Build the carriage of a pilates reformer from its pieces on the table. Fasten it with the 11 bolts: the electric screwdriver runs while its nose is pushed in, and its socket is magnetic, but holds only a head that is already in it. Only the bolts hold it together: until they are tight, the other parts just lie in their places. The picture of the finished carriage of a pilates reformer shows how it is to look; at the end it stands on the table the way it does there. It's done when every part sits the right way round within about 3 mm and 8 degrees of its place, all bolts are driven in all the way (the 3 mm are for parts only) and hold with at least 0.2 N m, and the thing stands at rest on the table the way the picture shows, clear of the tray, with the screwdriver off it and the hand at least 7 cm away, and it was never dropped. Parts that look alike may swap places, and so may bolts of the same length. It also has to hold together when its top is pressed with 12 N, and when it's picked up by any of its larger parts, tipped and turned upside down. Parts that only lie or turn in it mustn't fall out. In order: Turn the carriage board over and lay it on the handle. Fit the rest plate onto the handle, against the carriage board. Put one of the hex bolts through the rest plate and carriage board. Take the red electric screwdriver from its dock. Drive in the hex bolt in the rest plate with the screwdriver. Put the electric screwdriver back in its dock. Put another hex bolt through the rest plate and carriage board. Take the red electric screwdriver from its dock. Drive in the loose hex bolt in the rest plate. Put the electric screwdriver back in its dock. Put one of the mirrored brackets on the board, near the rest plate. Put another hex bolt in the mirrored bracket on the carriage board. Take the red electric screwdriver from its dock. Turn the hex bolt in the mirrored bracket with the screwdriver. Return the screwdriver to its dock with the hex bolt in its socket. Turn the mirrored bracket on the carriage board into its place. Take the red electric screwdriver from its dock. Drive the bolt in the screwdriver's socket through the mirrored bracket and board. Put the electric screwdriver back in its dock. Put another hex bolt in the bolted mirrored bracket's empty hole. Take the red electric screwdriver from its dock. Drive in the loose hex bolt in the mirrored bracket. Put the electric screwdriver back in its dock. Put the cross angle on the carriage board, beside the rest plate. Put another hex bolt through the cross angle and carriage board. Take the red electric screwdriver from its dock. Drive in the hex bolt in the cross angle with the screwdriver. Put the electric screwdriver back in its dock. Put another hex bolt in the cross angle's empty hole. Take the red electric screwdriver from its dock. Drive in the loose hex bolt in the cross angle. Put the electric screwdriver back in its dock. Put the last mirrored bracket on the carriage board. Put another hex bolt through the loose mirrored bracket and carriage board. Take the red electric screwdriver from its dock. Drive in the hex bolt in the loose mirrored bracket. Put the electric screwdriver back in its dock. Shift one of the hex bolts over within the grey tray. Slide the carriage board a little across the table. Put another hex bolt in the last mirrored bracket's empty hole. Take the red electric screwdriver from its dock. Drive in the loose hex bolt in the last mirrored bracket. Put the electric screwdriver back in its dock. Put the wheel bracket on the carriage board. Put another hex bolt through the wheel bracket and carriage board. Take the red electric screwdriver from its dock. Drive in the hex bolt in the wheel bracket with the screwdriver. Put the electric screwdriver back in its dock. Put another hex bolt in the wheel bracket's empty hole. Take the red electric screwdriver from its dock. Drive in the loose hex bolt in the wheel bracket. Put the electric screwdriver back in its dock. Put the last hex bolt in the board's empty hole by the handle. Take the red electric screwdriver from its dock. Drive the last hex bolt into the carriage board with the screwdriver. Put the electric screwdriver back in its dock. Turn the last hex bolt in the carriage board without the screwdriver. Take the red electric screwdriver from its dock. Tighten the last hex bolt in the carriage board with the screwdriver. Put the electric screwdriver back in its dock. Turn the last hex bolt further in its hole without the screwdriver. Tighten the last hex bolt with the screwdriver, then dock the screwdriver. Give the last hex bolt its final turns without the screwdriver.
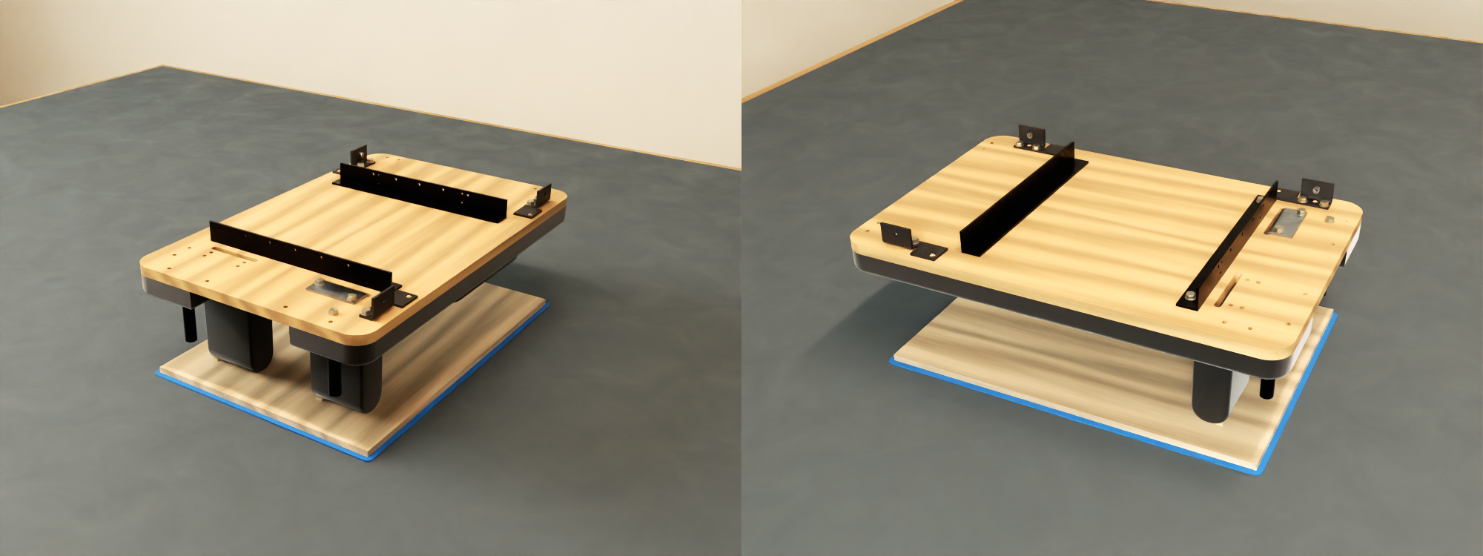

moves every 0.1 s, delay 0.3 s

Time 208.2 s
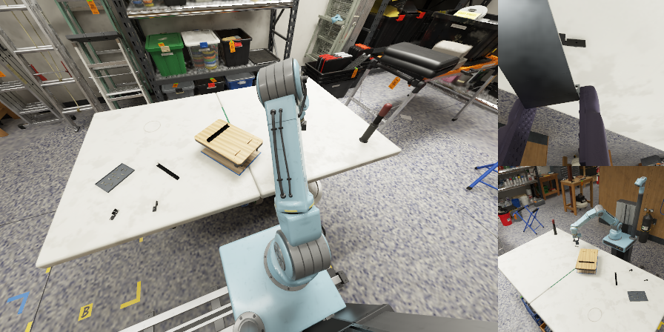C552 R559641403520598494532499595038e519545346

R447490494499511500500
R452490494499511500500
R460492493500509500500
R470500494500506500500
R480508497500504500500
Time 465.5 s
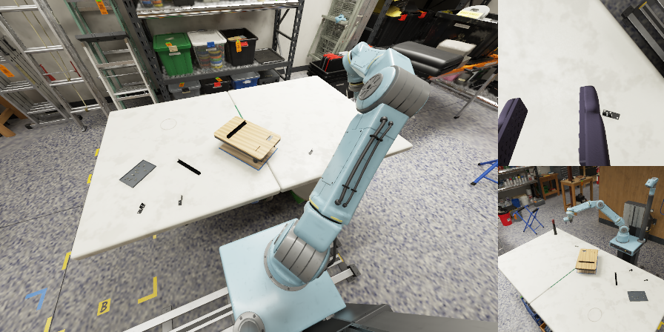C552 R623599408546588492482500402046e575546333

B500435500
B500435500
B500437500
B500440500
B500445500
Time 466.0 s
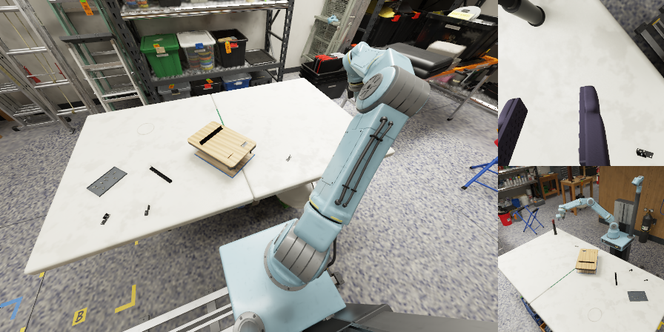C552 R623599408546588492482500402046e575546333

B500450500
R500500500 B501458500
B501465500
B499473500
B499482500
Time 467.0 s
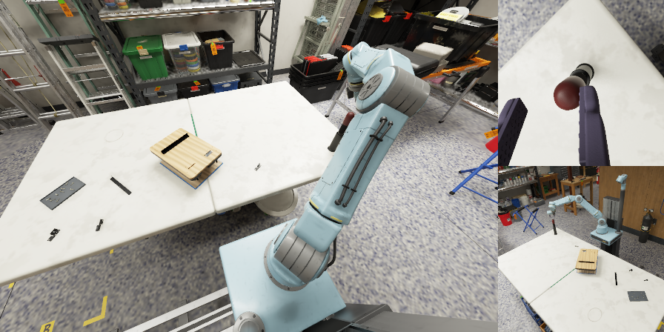C552 R623600408546588492482500402046e578546334

hold
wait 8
R500501500
R498504499
R496507499
R497509499
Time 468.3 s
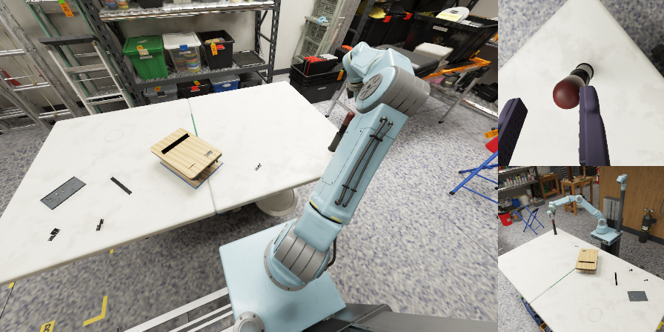C552 R623599408546588492482500402046e578546334

R499510500
R500509500
R500507500
R500505500
R500503500
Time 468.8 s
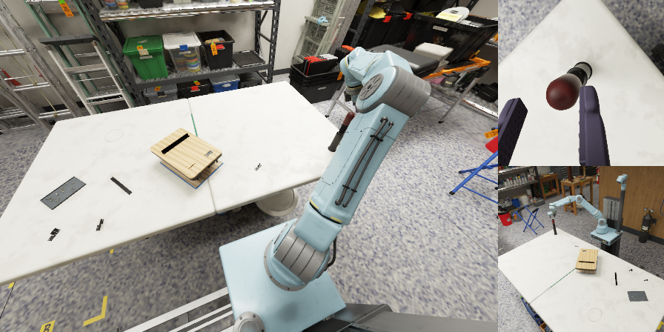C552 R621603407546588492482500402046e578546334

hold
hold
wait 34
R500502500
R499507500498500500500
R499512500496500500500
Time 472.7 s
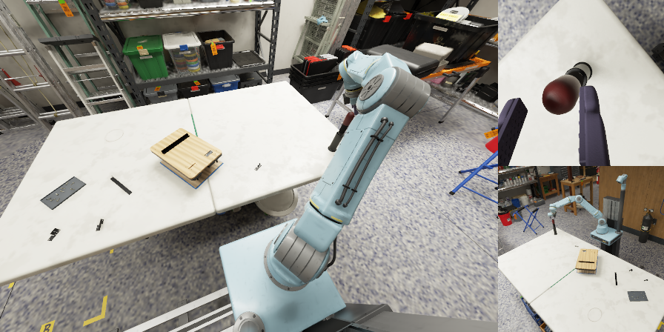C552 R622606407546588492482500402046e579546334

R500514501496500500500
R501514500496500500500
R500512501
R500510501
R501508500
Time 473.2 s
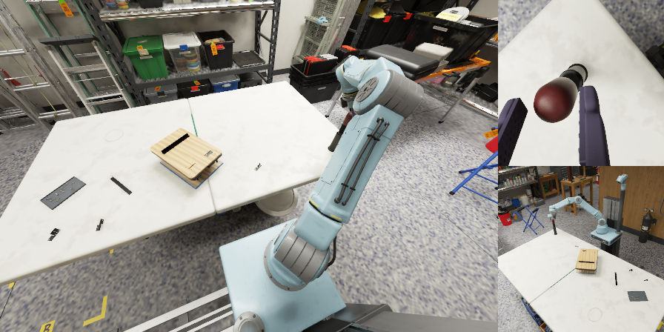C552 R621611408546588487481495402046e579549336

R501509500
R500509500
R499509500
R500509501
R500507501
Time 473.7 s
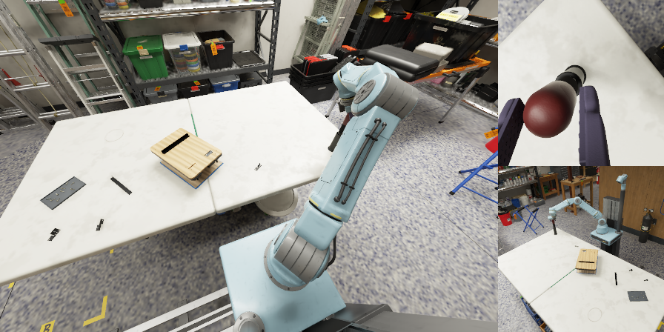C552 R622616408546588486481494402046e580551338

R501504501
R501501501
R501501502
R500500502
hold
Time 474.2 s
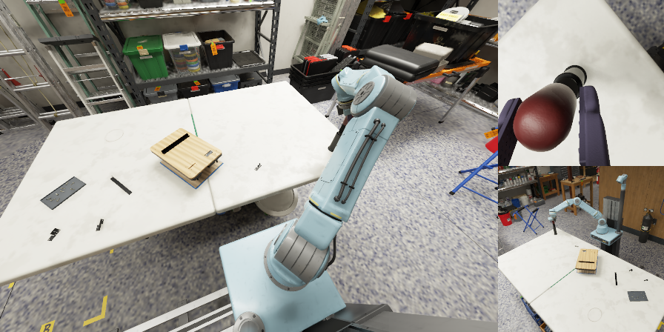C552 R622620408546588486481494402046e581552339

hold
R501500500500500500480
hold
R500500500
hold
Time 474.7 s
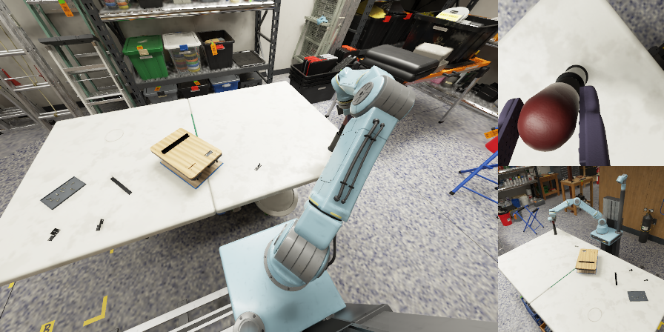C552 R622620409546588486482494402045e580553340

hold
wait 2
R500498500
R499494499
R499491499
R499491499
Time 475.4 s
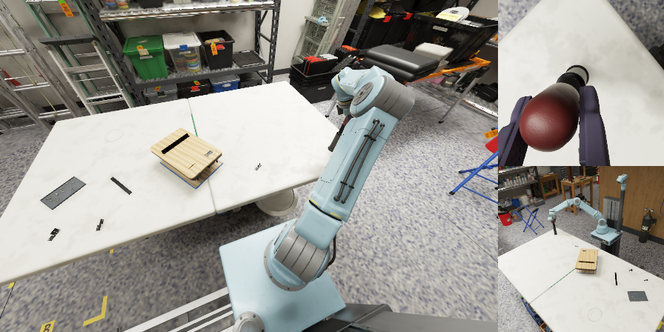C552 R622620409546588486482494402036e581553340

R499495500
R500498500
R500499500
hold
hold
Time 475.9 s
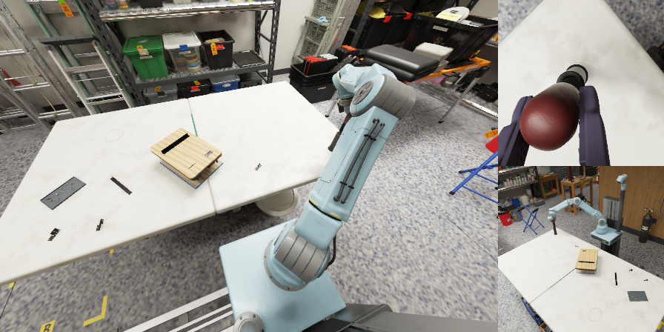C552 R622617409546588486481494402035e580552339

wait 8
R500495500
R500489500e501499498
R499480500
R500471501
R499464503
R500459503
R501459502
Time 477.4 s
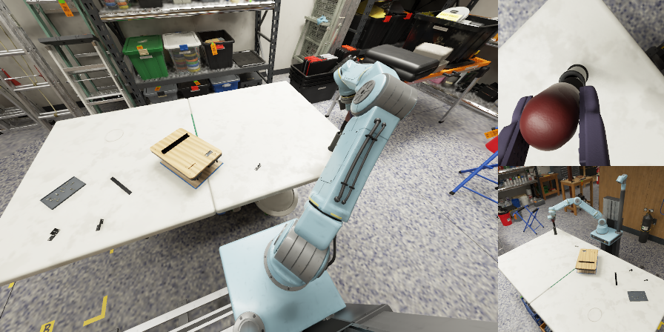C552 R622612409546588486482494402035e579551338

R501462501
R500468502
R499476501
R493482500502504500500
R484484499505509501500
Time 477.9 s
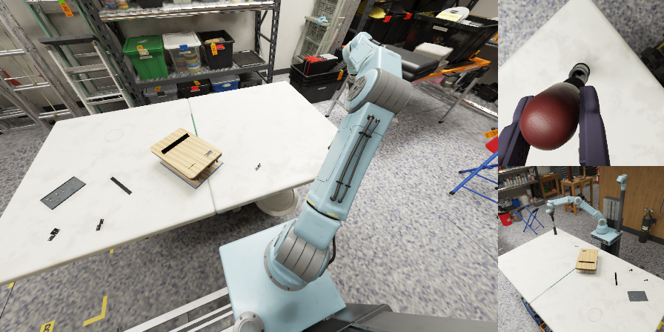C552 R622592410546588486482494402035e574549339

R470487497509516503500
R457495495512522504500e491480484
R449501492514526504500
R448502491514528505500
R447501491513530506500
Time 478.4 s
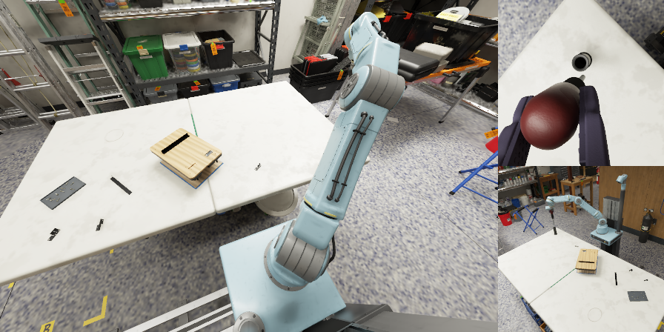C552 R615582410542590487468501405035e570546339

R449502492512530507500
R448504492511530507500
R447504491510531507500e488488485
R446503491509531507500
R447501492508532508500
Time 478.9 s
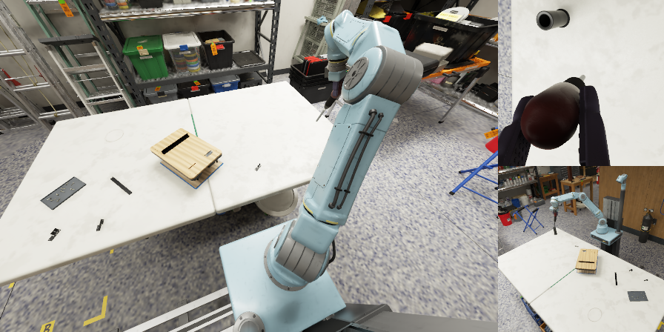C552 R586584406527596492424516437035e563535329

R446500493507532508500
R445501494505531508500
R445502494504531508500
R446504494504532509500
R447504493503532509500
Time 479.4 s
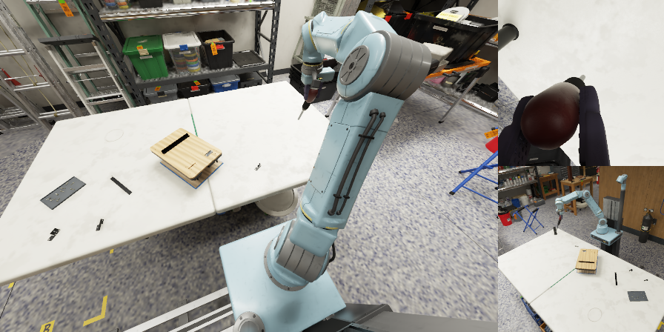C552 R557585401510600497401509493035e555528322

R448502492501531509500e488494493
R447501493500531510500
R447501493500531510500
R444501492498531511500
R443502490497531511500
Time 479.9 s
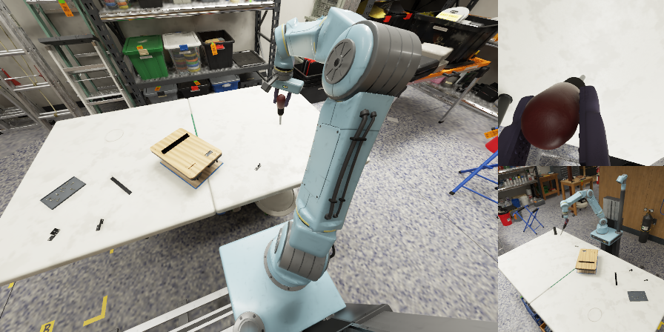C552 R527587398492600502415492551035e546524318

R444501491496531511500
R445499492495531511500
R447499493494530512500
R446500493493529512500
R447500493492528512500e486502503
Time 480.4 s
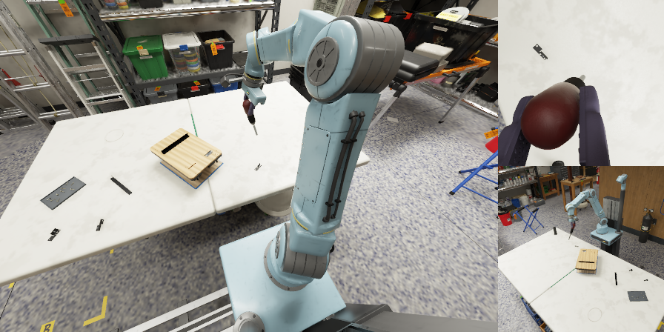C552 R496589393475596508461482590035e537523315

R452500493493524511500
R463500495494519509500
R473502496495514507500
R485505499497509504500
R494507500498504502500
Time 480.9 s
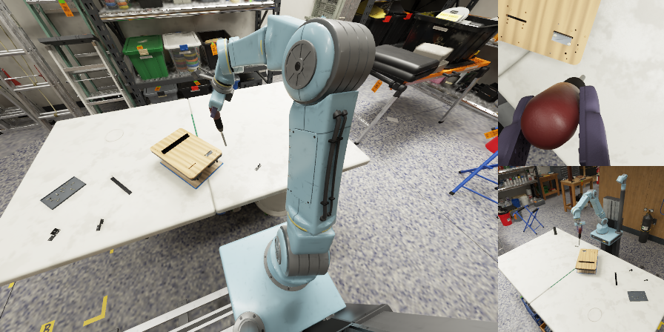C552 R467589390460591513515493599035e528523315

R498506500
R501505501500500500500
hold
R500500500
hold
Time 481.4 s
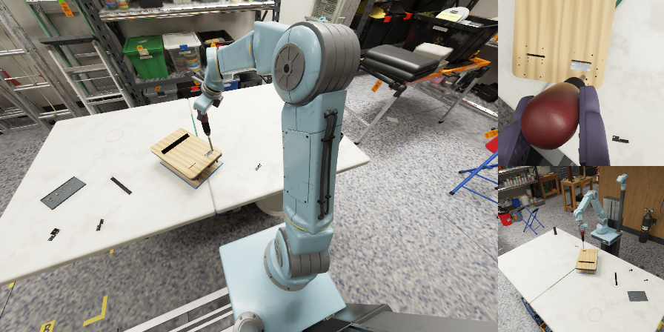C552 R459592389455588514530500595035e525524317

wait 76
R500500503500500501500
R499500506501500502500
R499501506501500502500
R499502503
R500502502500500501500
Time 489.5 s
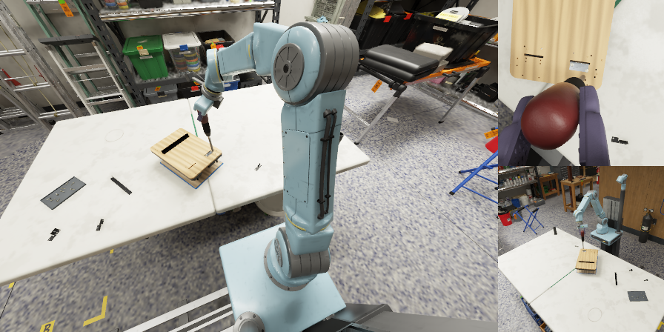C552 R459593389455588514530500595035e525524318

R501502501
hold
hold
hold
R500499499
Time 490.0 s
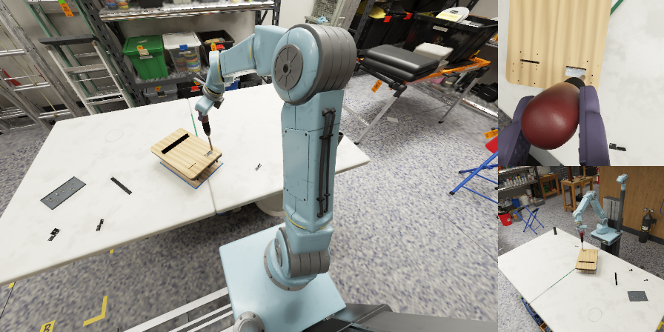C552 R459594391453587515530500595035e526525319

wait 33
R500499501
R499500501499500499500
R498500501
hold
hold
hold
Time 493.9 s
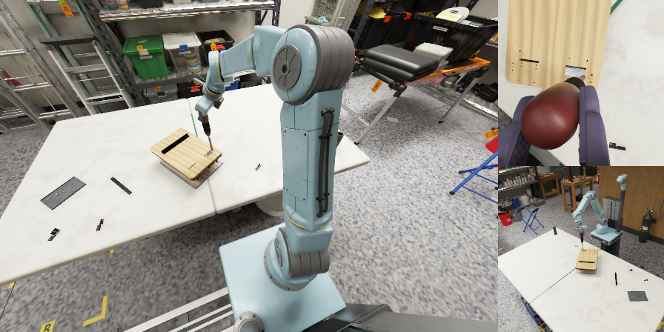C552 R458594392454587515530500595035e525525319

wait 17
R500499498
hold
hold
R500499500
hold
hold
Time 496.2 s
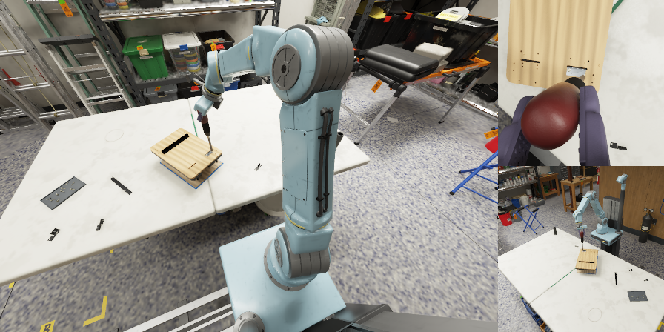C552 R458594391454587515530500595035e525525319

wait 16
R500499500501500501500
hold
R501499499
hold
hold
hold
hold
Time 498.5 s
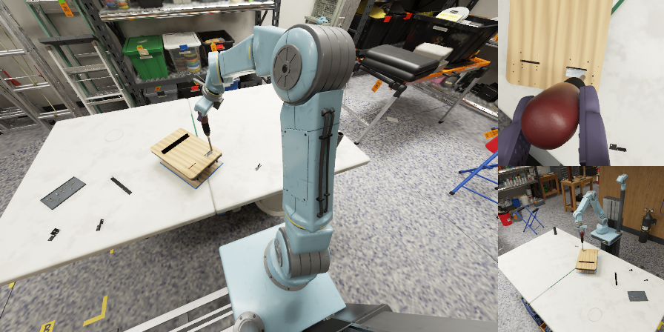C552 R458594391453587515530499595035e525525319

R500499500
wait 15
R500500500
R500502500
R500503500e502504501
hold
R500501500
hold
hold
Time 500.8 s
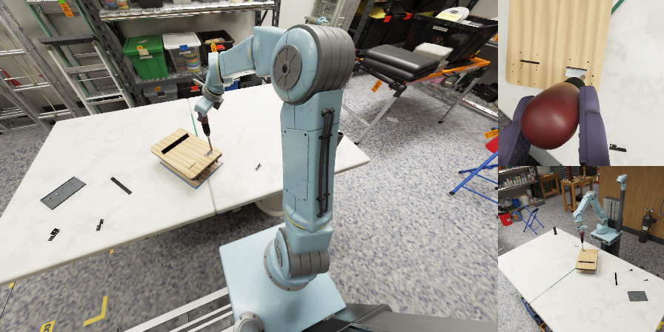C552 R458594391453587515530499595035e526525319

hold
hold
hold
hold
hold
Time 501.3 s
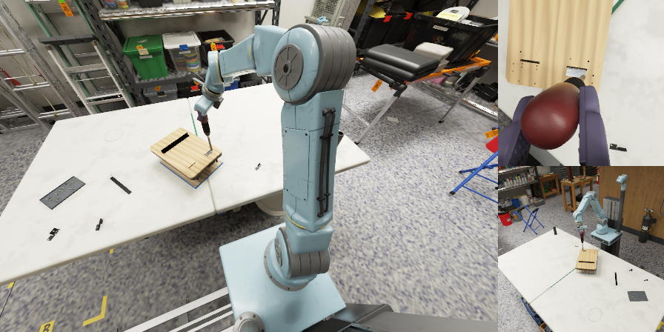C552 R458594391453587515530500595035e526525319

hold
hold
hold
hold
hold
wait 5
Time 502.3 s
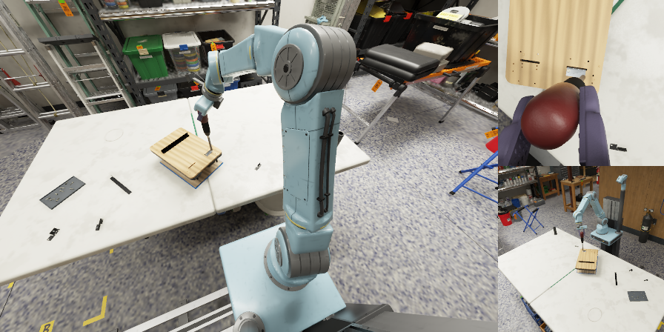C552 R458594391453587515530500595035e526525319

hold
hold
hold
hold
R499501500
hold
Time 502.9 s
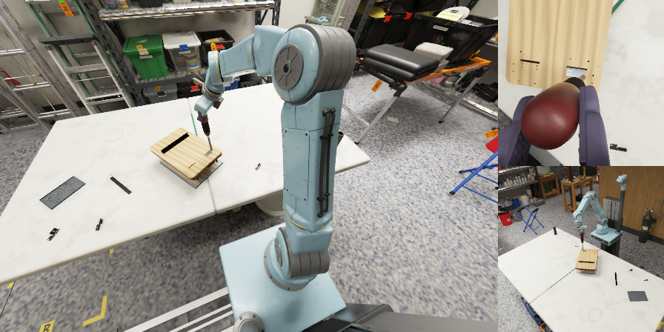C552 R458594391453587515530500595035e526525319

hold
hold
hold
hold
hold
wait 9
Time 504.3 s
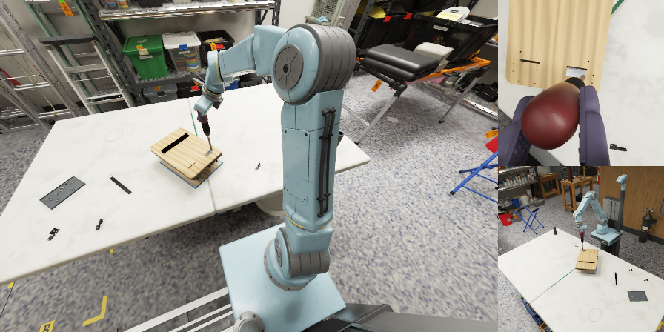C552 R458594391453587515530499595035e526525319

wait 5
R499502500
R499504500
hold
R499504500
R499504501
R499505501
R500505501
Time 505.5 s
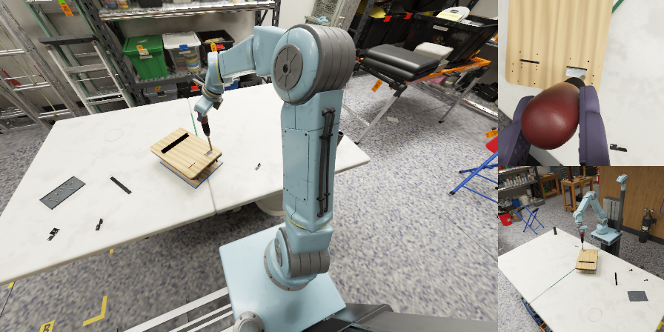C552 R458594391453587515530499595035e525525319

R499505500
hold
R499504500
R499505500
hold
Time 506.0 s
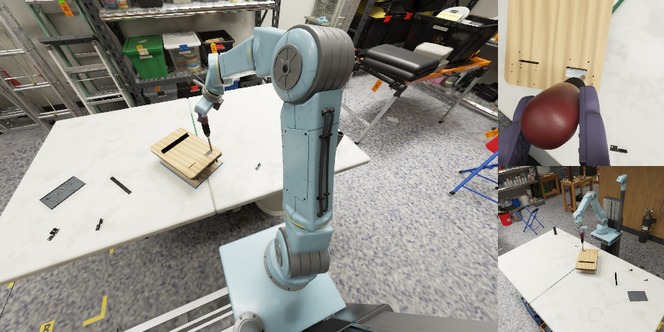C552 R458595391453587515530500595035e525525320

hold
hold
hold
R500505500
hold
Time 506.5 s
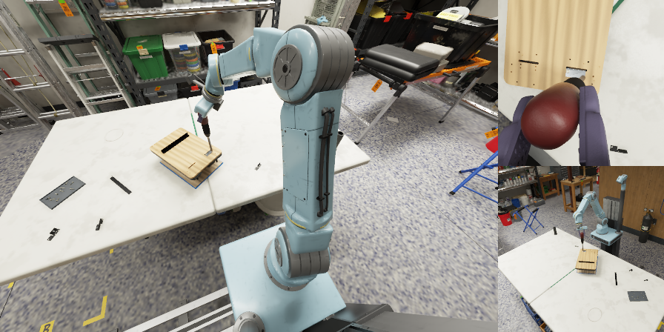C552 R458596391453587515530499595035e525525320

R499504501
R499505501
hold
hold
hold
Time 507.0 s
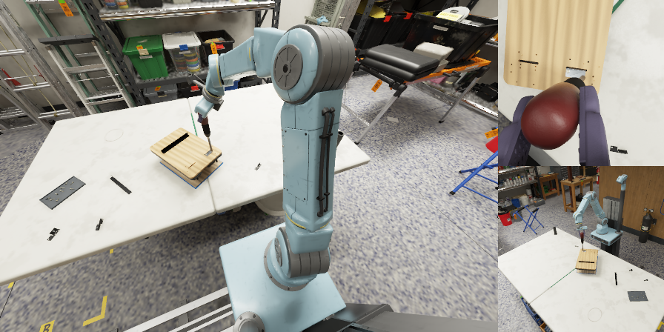C552 R458596391453587515530499595035e525525320

hold
hold
hold
R500504500
hold
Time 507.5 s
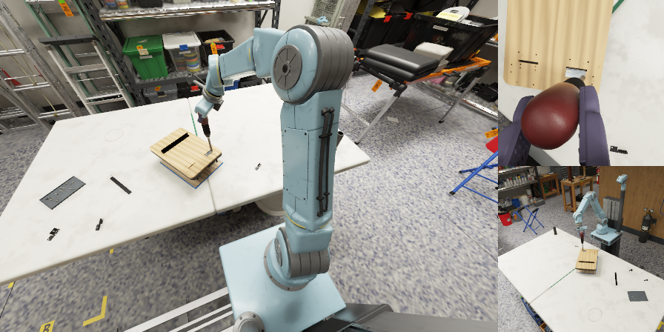C552 R458596391453587515530500595035e525525320

hold
hold
R499505501
hold
hold
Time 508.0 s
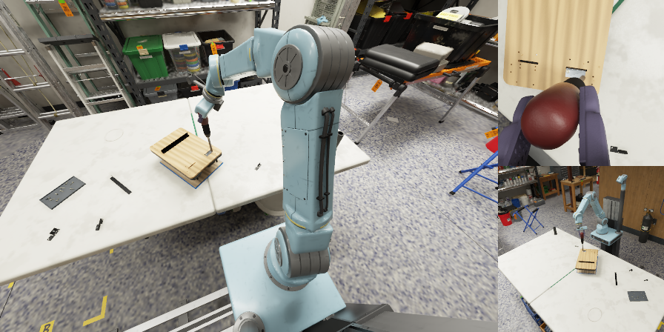C552 R458596391453587515530500595035e526525320

R500504500
hold
hold
R499505500
hold
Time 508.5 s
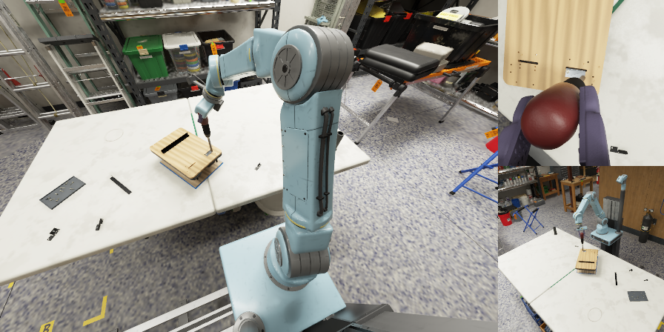C552 R458596391453587515530500595035e526525320

hold
R500505500
hold
hold
hold
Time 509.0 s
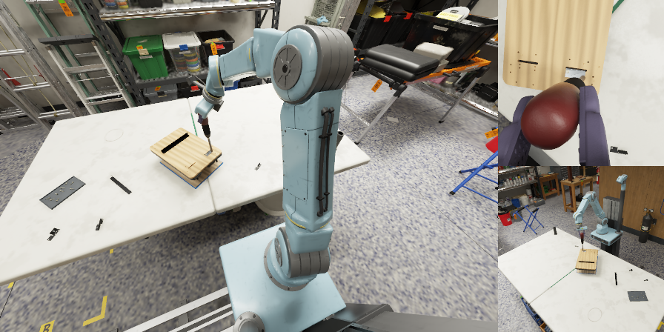C552 R458596391453587515530499595035e525525320

R499505501
hold
hold
hold
hold
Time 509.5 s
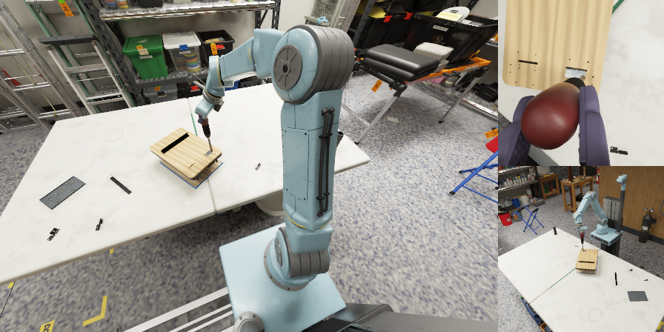C552 R458597391453587515530499595035e526525320

hold
hold
hold
R500504500
hold
